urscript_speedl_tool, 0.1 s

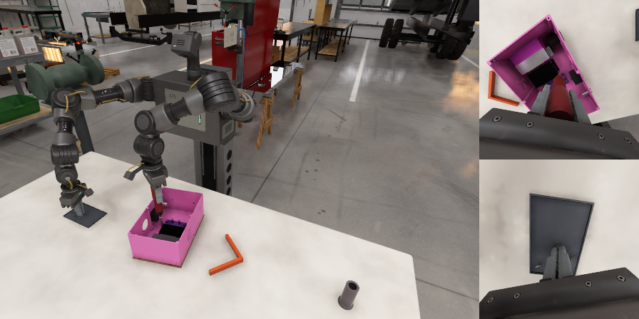R -645 823 853, 0 100 0, -7 0 -100, 2. L -274 641 760, 1 100 -1, -57 1 82, 35. Base. Camera 838, 2 53 85, 100 -4 0

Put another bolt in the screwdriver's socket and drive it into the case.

speedl(in_tool([0.000, 0.000, 0.000, 0.00, 0.00, 0.00]), a=5) # right
rq_move(255) # right
speedl(in_tool([0.003, -0.006, 0.014, 0.00, 0.00, 0.00]), a=5) # left
rq_move(204) # left
set_base([0.000, 0.000, 0.00])
